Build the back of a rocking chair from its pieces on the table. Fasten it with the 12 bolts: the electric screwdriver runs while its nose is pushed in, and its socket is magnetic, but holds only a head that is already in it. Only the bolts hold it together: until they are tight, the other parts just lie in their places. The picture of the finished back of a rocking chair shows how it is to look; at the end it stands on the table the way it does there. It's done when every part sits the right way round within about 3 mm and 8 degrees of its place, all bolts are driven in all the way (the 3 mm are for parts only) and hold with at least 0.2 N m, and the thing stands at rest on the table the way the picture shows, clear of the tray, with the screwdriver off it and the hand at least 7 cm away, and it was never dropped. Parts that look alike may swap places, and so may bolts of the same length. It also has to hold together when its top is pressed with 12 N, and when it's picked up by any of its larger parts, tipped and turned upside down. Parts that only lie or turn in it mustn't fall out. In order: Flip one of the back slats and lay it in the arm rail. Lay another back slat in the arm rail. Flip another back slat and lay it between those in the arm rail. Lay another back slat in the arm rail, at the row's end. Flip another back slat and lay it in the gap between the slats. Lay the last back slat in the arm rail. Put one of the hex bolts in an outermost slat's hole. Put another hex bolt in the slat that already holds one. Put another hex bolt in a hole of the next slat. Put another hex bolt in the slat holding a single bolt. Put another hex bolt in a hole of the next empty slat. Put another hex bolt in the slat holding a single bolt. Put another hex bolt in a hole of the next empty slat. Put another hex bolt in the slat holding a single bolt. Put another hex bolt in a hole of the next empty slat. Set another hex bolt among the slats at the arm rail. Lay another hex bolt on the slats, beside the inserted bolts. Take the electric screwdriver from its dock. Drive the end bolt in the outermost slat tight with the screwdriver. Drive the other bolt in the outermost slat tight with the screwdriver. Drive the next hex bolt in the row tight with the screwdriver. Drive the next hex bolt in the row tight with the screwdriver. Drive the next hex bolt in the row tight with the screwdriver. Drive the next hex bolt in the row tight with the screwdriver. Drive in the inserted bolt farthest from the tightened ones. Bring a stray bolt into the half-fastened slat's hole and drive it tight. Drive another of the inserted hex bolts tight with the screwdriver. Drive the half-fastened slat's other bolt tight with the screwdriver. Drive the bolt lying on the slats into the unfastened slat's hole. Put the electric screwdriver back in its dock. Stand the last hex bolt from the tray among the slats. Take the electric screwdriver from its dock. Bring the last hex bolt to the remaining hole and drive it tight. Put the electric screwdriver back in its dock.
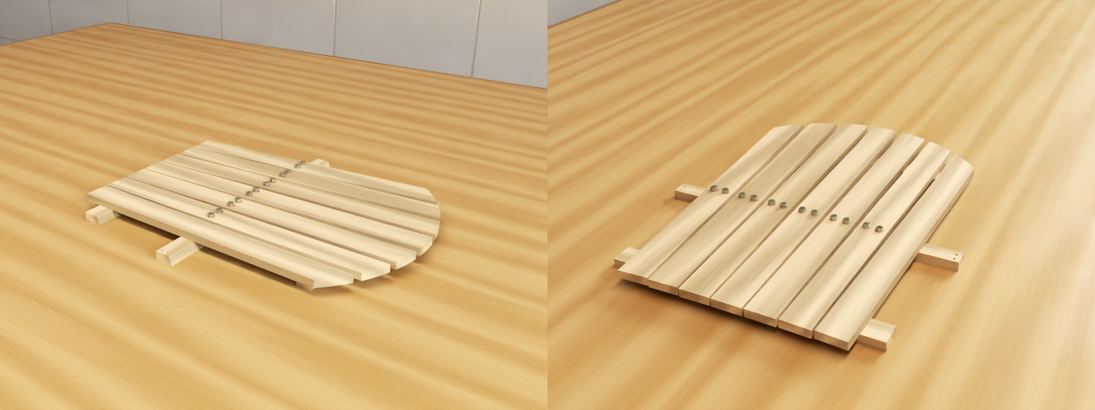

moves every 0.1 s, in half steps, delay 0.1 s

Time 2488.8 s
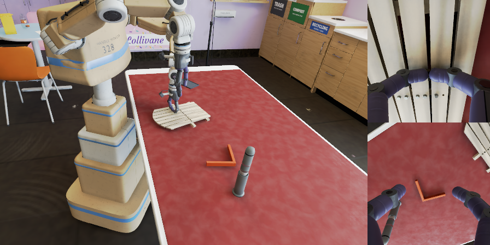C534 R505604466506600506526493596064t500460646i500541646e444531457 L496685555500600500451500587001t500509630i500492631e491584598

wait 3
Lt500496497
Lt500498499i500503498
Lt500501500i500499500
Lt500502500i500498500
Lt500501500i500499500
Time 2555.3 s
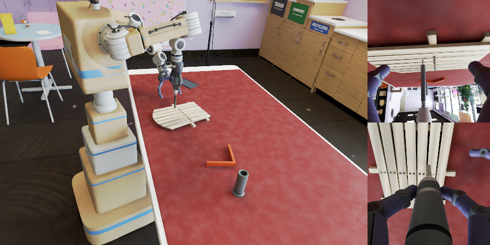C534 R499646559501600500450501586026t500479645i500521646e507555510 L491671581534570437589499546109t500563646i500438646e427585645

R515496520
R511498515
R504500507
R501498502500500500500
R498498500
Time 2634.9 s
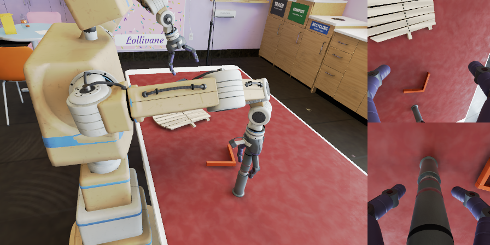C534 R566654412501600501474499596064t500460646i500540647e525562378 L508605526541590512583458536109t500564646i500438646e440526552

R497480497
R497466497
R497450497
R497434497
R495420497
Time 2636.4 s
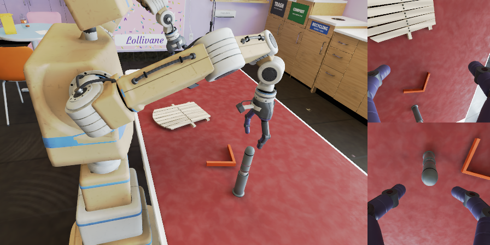C534 R565619412501600501474499596064t500460646i500540647e519541378 L508605526541590512583458536109t500564646i500438646e440526552

hold
hold
hold
hold
hold
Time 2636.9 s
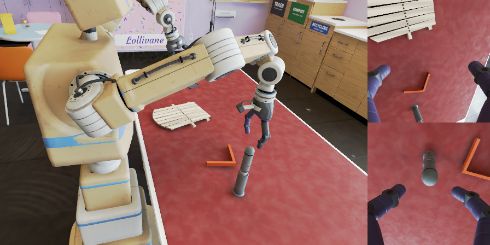C534 R565619412501600501474499596064t500460646i500540647e519542378 L508605526541590512583458536109t500563646i500438646e440526552

hold
hold
hold
hold
hold
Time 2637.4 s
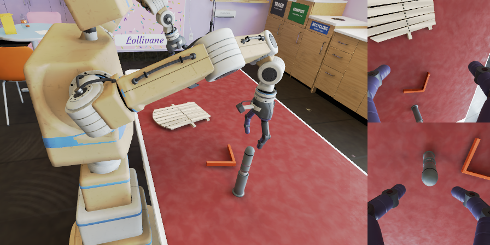C534 R565619412501600501474499596064t500460646i500540647e519542378 L508605526541590512583458536109t500564646i500438646e440526552

done
